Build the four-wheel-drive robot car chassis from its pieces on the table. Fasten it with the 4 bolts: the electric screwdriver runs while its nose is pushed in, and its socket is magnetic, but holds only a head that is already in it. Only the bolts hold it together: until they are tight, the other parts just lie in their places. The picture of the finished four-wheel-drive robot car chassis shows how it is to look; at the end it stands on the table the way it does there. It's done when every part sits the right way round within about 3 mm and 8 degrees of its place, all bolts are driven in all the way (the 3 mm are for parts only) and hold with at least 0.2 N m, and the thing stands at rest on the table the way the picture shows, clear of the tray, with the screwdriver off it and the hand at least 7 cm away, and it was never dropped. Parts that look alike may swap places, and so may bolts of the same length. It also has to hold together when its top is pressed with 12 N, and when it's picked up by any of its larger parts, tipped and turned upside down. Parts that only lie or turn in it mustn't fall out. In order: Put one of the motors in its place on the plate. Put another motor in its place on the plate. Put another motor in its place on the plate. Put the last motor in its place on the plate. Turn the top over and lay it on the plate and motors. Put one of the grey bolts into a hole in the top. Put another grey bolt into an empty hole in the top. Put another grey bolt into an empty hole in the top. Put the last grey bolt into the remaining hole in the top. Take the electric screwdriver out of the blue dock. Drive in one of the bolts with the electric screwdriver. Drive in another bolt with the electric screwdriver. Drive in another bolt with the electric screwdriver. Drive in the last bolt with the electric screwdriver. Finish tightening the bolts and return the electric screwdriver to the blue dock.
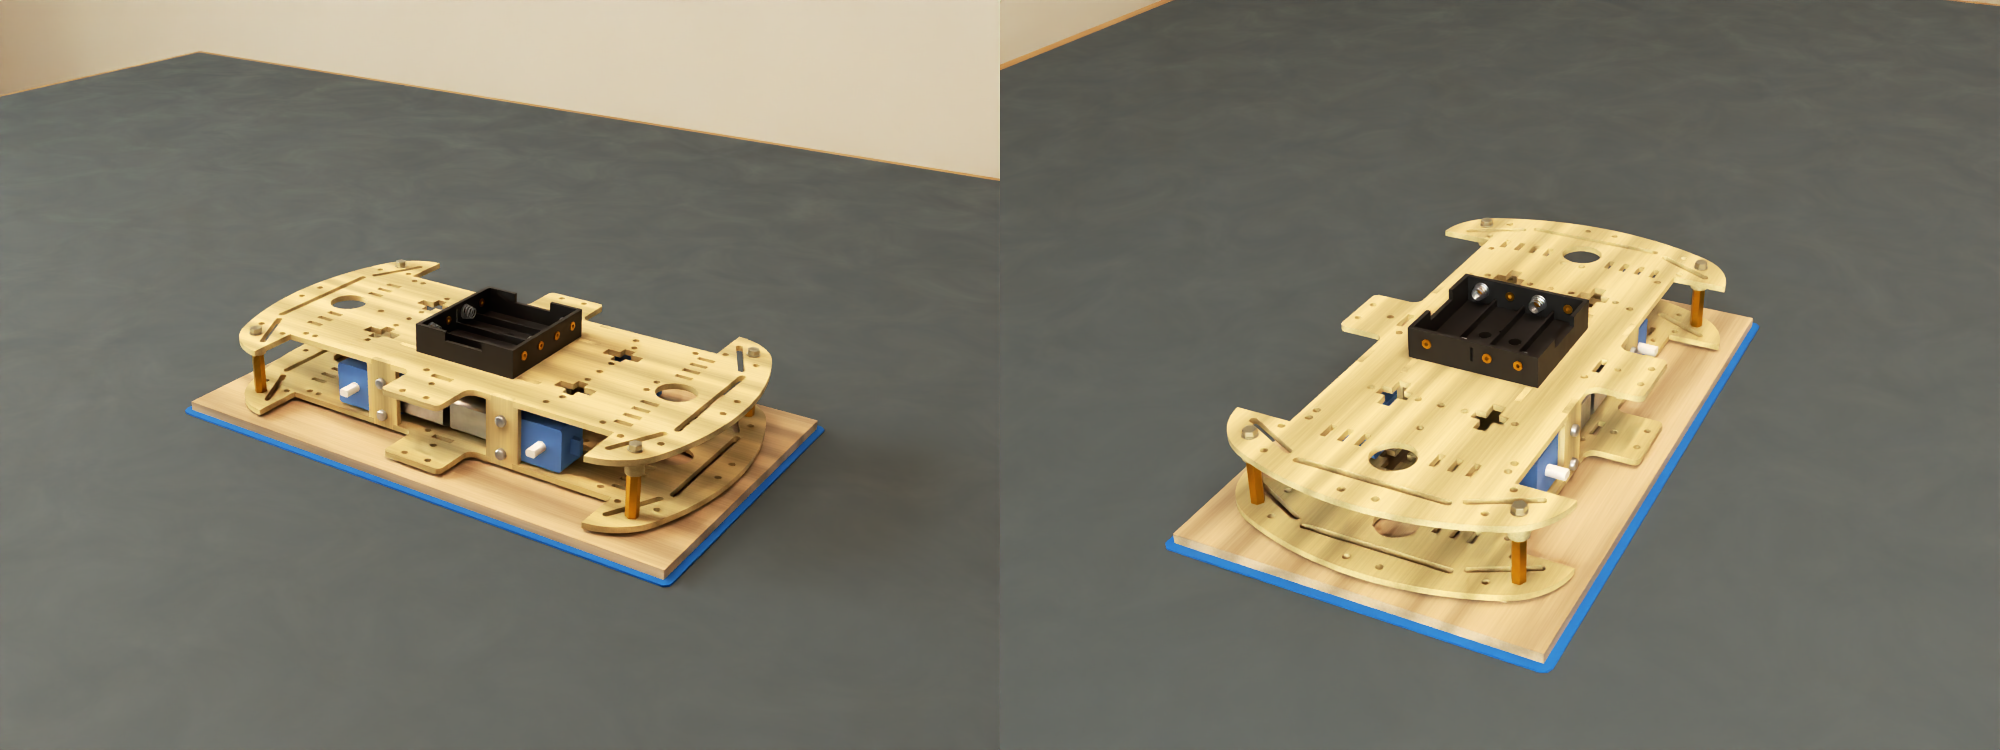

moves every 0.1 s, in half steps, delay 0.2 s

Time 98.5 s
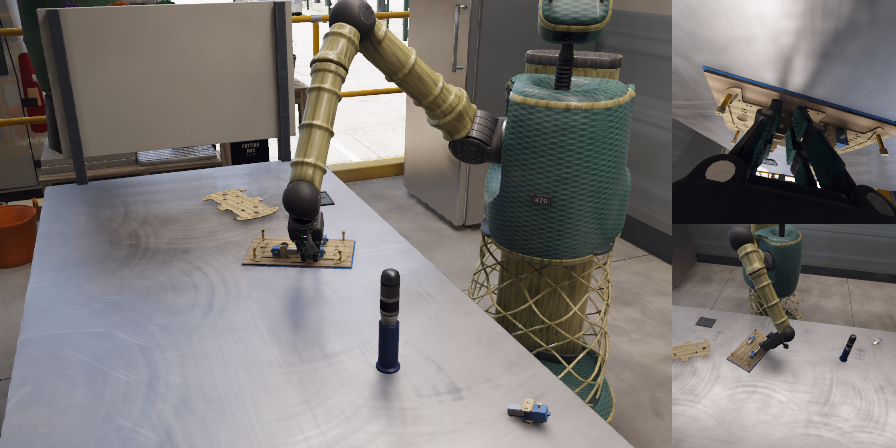C523 R484672624504582557400499508017e512537668

R502500500500498500500
R502496498
R499480488
R500462474498498500500
R515450457494492497500e511486511
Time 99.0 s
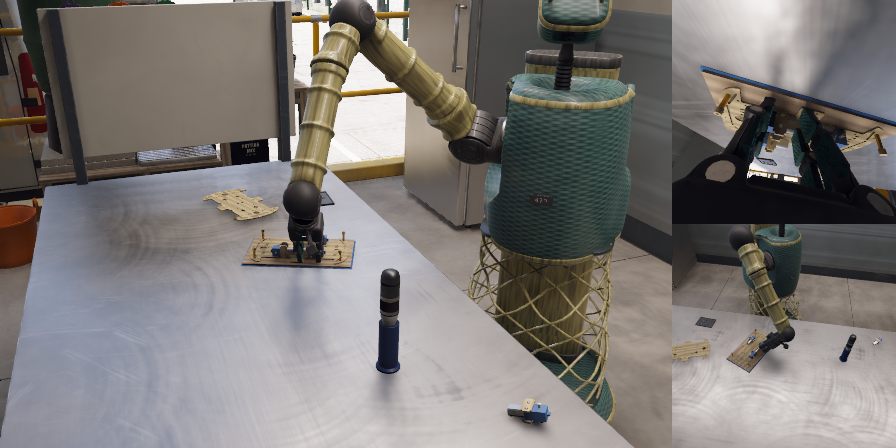C523 R484672624503582557400498508034e512537668

R530446443489482491500
R546456430481470488500
R560466419475460486500
R569476414473454486500e498494520
R571482414471452486500
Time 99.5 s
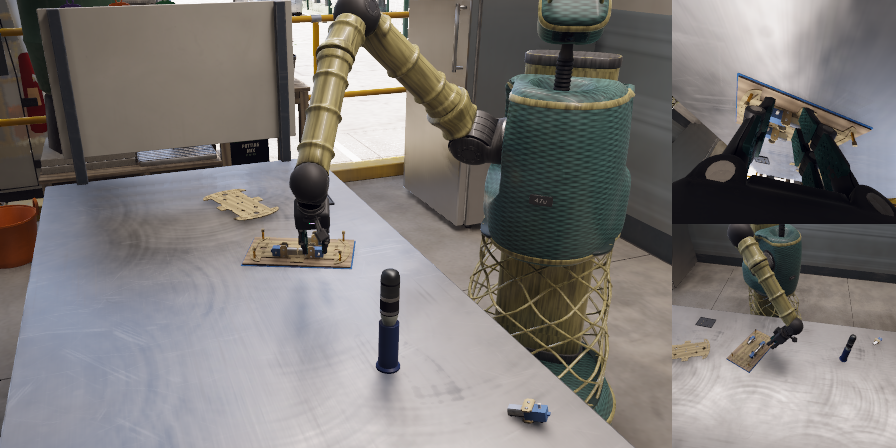C523 R489660612500587550400504494034e515533671

R569484416471450488500
R571482416471450490500e497500506
R574486418473450494500
R571494416474448496500e499506490
R569498414474448500500
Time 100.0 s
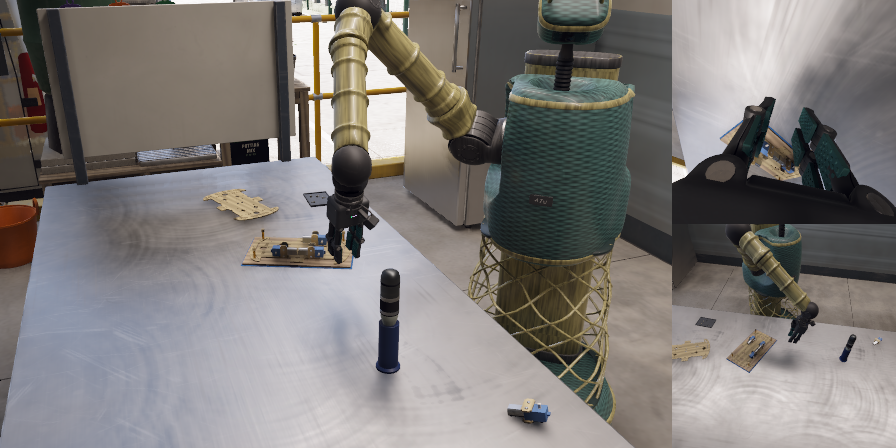C523 R508655589493596525414507450034e515531673

R569498412474448502500e504506476
R569498414474448504500
R569500414475448508500
R571500414477448510500e521500460
R573500414477448512500
